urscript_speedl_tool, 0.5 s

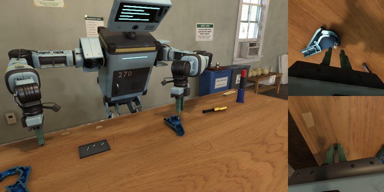R -449 359 602, 0 100 0, 47 0 -88, 13. L 168 316 773, 0 100 0, 61 0 79, 26. Base. Camera 1143, -1 29 96, 100 5 0

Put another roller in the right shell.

speedl(in_tool([0.050, 0.010, -0.062, 0.00, 0.00, 0.00]), a=5) # right
rq_move(254) # right
speedl(in_tool([-0.024, 0.144, -0.021, 0.00, -0.01, -0.02]), a=5) # left
rq_move(195) # left
set_base([0.000, 0.000, 0.000])
